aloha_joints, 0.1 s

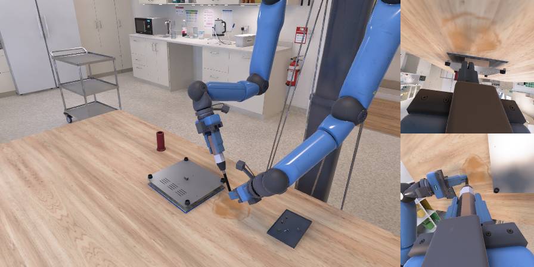R joints 2 2 100 31 -101 5, 450 -114 210, 1 50 -86, 0 -86 -50, 33. L joints -10 11 54 52 -66 77, 452 -16 66, 0 -73 -68, 100 0 0, 2. Torso joints 832. Base. Camera 1034 516 694, -56 -70 -44, -78 63 0
[-0.181, 0.194, 0.938, 0.904, -1.148, 1.350, 0.02, 0.029, 0.035, 1.743, 0.541, -1.755, 0.080, 0.35, 0.832, 0.000, 0.000, 0.000]

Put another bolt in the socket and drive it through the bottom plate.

[-0.180, 0.192, 0.944, 0.908, -1.151, 1.350, 0.00, 0.022, 0.039, 1.737, 0.537, -1.755, 0.086, 0.24, 0.832, 0.000, 0.000, 0.000]
